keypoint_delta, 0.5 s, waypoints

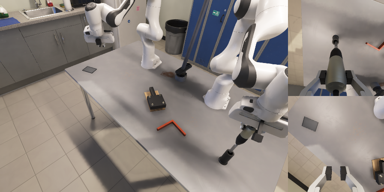R -304 509 1065, 0 97 26, 100 0 -2, 17. L 455 536 361, 0 100 0, -85 0 52, 37. Camera 841, 1 69 72, 100 -2 0

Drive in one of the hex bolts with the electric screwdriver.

L414482552532501481468500517
